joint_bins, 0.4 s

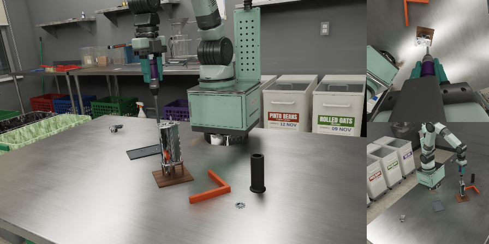R joints 7 14 4 111 -1 55 -71, 412 -58 346, 0 0 -100, 92 -38 0, 32. Camera 1164 505 480, -81 -50 -29, -50 86 -9

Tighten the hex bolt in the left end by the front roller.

128 128 128 128 128 128 128 0
